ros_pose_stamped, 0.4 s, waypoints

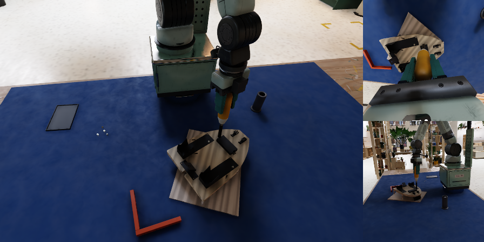R 346 77 219, 6 3 -100, -39 92 0, 35. Camera 740 -129 633, -65 12 -75, 16 99 2
pose: {position: {x: 0.3459, y: 0.0771, z: 0.2195}, orientation: {x: -0.201, y: 0.979, z: 0.007, w: 0.034}}
gripper: {position: 0.0347}

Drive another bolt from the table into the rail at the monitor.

pose: {position: {x: 0.3459, y: 0.0771, z: 0.2185}, orientation: {x: -0.198, y: 0.980, z: 0.009, w: 0.029}}
gripper: {position: 0.0003}
